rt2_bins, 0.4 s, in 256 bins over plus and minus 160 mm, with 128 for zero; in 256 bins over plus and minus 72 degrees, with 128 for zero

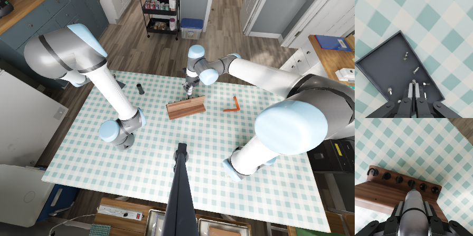R 441 -1 183, 2 1 -100, 65 -76 0, 35. L 524 684 29, 4 3 -100, -63 78 0, 2. Camera -100 9 842, 42 6 -91, 15 -99 0

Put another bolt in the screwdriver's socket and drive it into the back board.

0 128 127 122 128 128 128 176 126 118 148 126 129 128 254
